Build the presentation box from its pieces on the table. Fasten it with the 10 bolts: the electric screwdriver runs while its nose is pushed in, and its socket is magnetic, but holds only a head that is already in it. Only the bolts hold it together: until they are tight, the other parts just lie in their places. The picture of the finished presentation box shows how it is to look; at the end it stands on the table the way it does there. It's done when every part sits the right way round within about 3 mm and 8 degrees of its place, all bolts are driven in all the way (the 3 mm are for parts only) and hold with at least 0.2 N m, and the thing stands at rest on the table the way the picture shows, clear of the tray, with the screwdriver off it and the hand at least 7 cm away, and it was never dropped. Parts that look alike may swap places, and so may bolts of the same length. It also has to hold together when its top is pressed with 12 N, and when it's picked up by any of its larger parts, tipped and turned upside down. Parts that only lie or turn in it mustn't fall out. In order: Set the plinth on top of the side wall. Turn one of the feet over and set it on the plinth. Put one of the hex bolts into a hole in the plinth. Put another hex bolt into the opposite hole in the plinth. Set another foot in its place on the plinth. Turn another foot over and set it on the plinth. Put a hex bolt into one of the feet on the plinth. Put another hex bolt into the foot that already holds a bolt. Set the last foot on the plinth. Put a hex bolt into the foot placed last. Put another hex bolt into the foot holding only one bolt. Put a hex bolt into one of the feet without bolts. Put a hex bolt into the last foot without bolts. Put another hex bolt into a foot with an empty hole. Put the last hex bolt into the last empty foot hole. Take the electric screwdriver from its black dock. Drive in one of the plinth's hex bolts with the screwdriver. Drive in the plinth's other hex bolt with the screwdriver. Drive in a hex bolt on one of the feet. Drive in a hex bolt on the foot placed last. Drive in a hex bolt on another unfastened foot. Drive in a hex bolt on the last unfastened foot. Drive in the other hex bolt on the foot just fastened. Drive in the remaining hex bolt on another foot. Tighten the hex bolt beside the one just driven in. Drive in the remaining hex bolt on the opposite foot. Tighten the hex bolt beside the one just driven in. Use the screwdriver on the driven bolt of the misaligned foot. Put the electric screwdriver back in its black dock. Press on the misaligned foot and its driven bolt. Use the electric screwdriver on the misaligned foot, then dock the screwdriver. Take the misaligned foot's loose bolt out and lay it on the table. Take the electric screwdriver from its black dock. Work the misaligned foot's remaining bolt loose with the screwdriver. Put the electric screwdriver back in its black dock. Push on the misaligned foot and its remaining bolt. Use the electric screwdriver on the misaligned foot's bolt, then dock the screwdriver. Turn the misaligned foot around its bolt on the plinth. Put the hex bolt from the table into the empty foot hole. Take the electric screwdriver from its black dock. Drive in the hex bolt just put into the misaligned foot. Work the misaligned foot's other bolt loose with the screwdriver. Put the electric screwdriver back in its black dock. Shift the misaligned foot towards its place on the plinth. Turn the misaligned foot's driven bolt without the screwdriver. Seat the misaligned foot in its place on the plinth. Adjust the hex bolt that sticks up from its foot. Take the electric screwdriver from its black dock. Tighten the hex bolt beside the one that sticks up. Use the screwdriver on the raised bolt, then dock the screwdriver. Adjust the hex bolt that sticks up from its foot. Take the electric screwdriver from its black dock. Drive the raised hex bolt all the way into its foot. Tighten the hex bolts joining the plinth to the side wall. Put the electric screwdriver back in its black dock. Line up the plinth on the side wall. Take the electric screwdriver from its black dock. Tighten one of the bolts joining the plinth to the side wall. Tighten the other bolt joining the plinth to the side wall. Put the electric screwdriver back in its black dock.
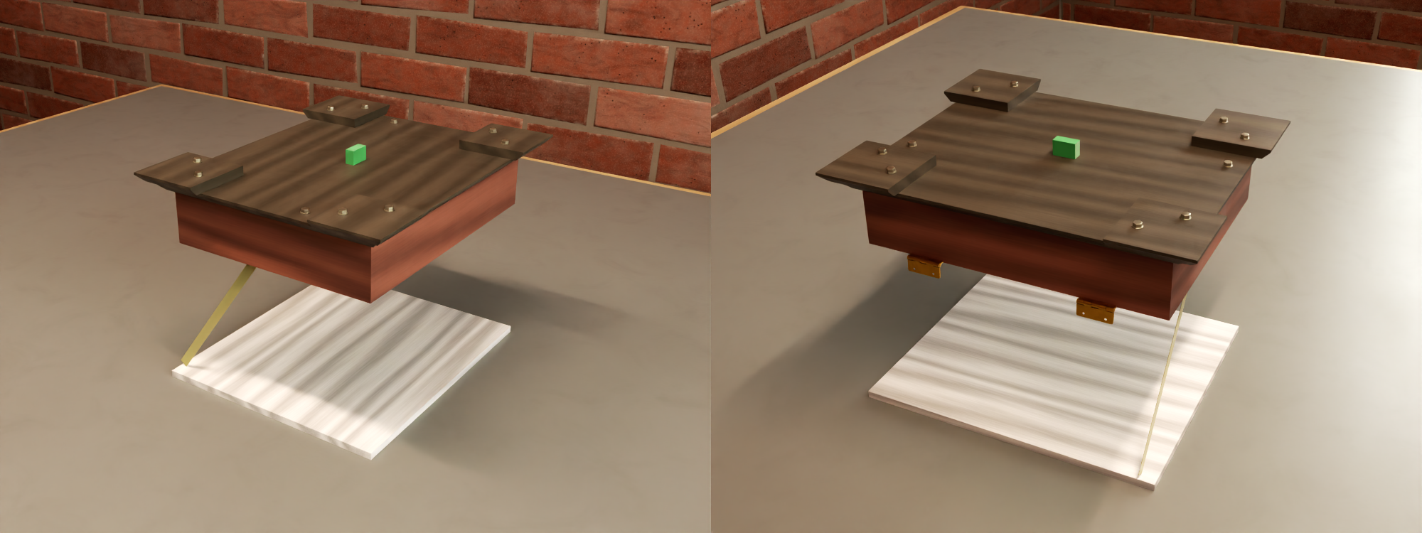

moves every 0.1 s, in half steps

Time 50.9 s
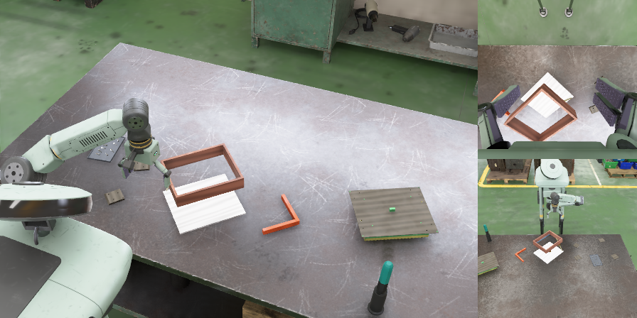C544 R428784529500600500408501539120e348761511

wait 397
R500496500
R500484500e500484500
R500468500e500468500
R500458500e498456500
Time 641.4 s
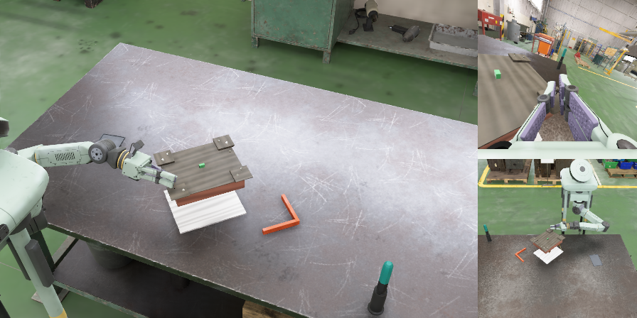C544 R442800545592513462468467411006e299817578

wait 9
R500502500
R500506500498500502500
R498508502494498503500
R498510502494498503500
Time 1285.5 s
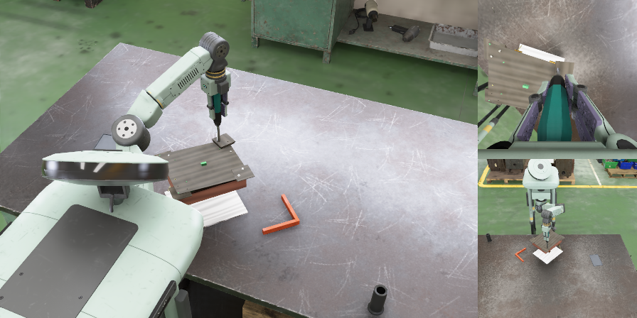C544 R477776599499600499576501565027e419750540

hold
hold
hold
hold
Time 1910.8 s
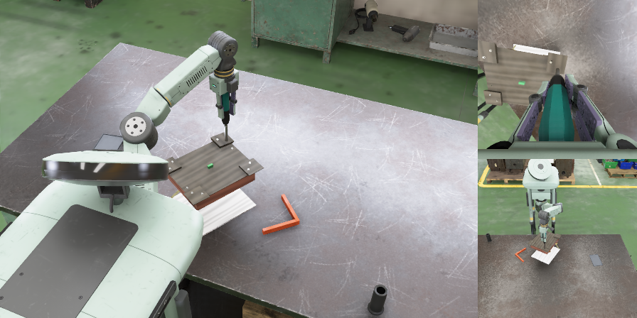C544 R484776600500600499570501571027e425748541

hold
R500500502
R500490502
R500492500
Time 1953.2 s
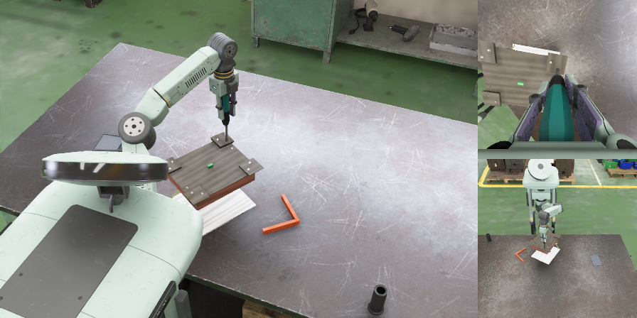C544 R484777600500600499569500572027e424748540

hold
hold
R500498498
R500502498
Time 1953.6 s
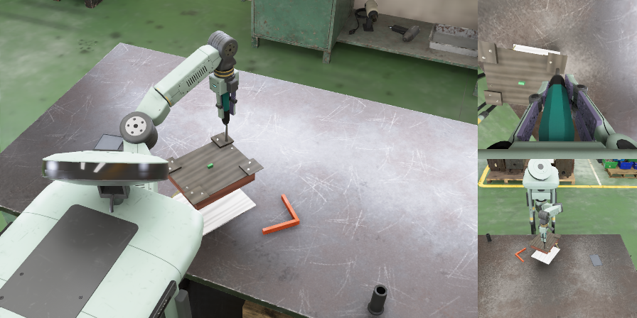C544 R484776600500600499570501571027e425748540

R500514500e493514505
R500522500
R500508500
R500490500
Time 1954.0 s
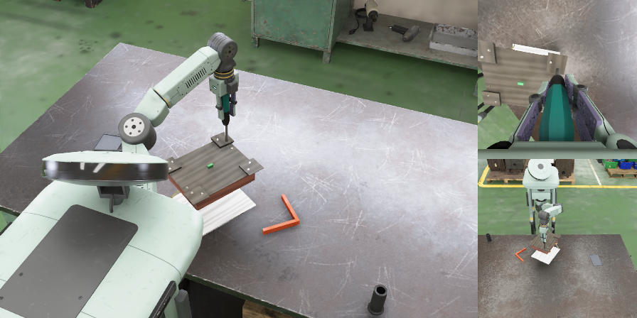C544 R484777600500600499569500572027e424749541

hold
R500498500
hold
hold
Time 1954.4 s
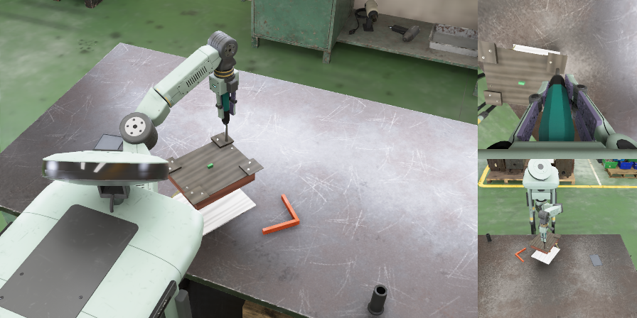C544 R484776600500600499570501571027e425749541

R500498500
hold
hold
hold
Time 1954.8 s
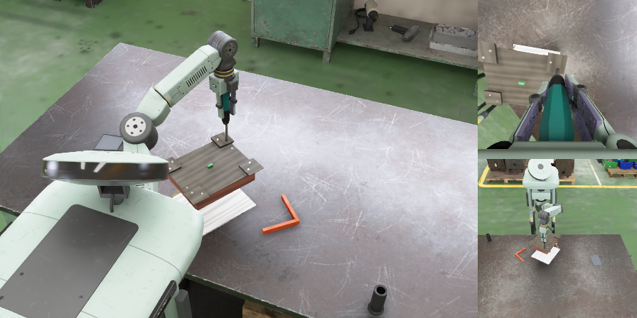C544 R484776600500600499570501571027e425749541

hold
hold
hold
hold
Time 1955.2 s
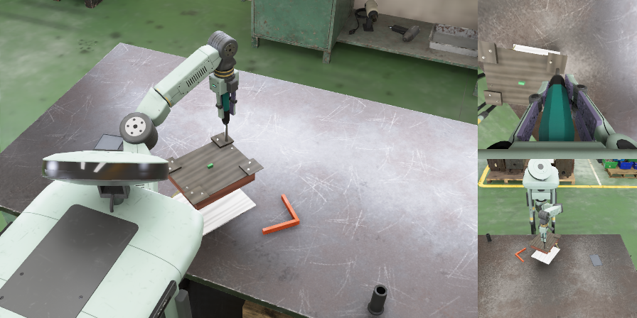C544 R484776600500600499570501571027e425749541

hold
hold
R500504500
R500512500
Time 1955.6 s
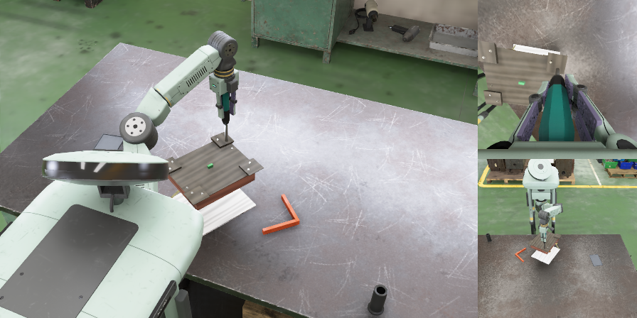C544 R484776600500600499570501571027e425749541

R500514500
hold
hold
hold
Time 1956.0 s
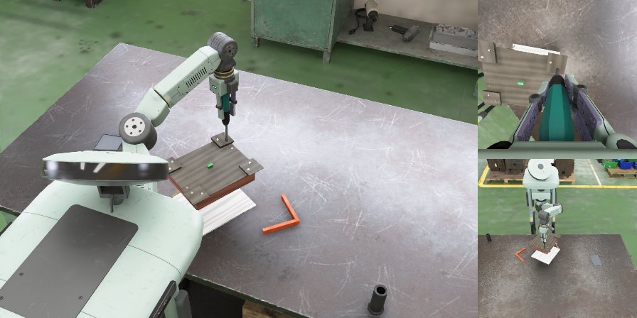C544 R484777600500600499570500571027e424749541

hold
hold
R500502500
R500494500
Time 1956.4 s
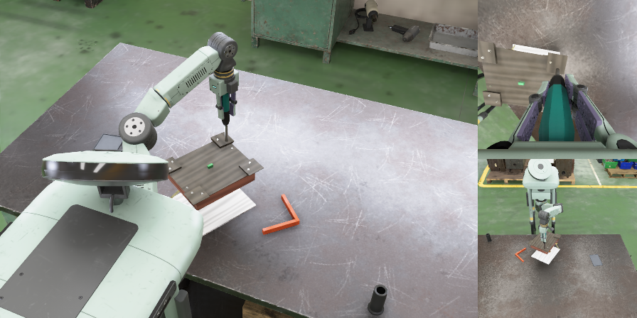C544 R484776600500600499570500571027e424749541

R500494500
hold
R500498500
hold
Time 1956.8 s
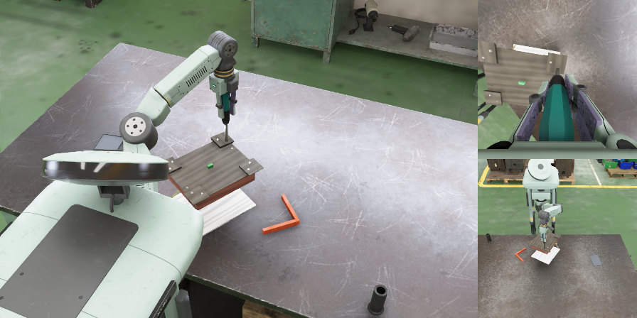C544 R484776600500600499570501571027e425749541

hold
hold
hold
hold
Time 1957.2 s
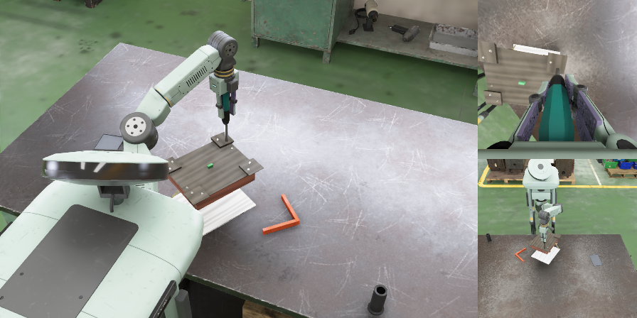C544 R484776600500600499570501571027e425749541

hold
hold
hold
hold
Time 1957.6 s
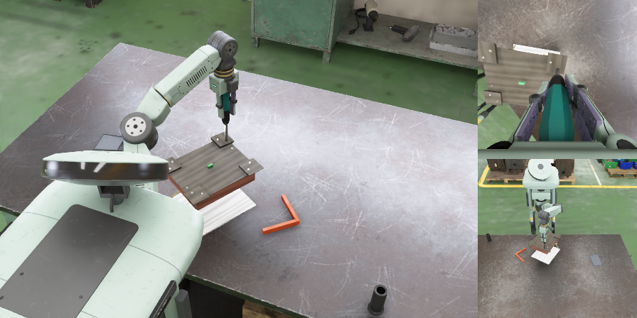C544 R484776600500600499570501571027e425749541

R500500500
R500508500
R500514500
R500514500
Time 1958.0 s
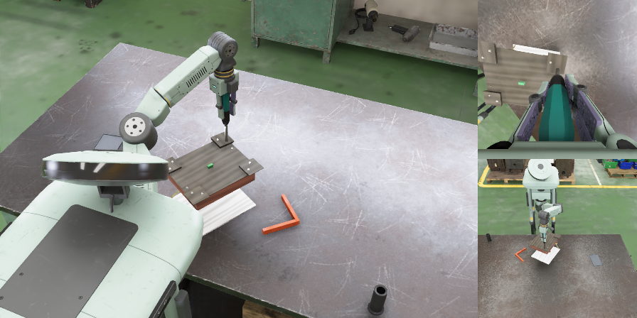C544 R484777600500600499570500571027e424749541

hold
hold
hold
hold
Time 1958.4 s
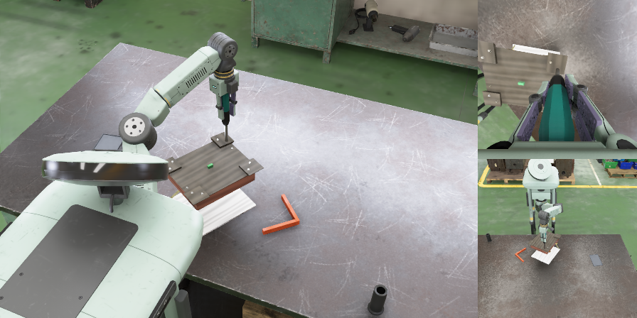C544 R484777600500600499570500571027e424749541

hold
hold
hold
hold
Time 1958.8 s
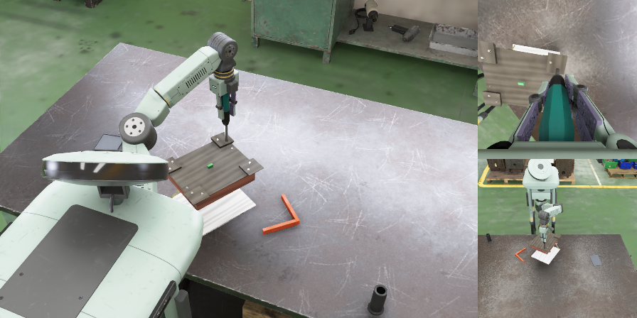C544 R484777600500600499570500571027e424749541

hold
hold
hold
hold
